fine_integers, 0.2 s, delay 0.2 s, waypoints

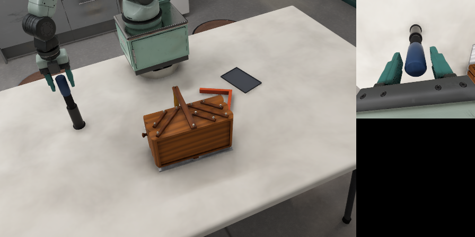R 217 -404 206, 1 0 -100, 9 100 0, 55. Camera 1240 -337 920, -67 22 -70, 39 92 -8
21745,-40410,20607,1415,31315,-44,5509

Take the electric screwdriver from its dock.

21709,-40416,17164,1377,31300,-93,1509
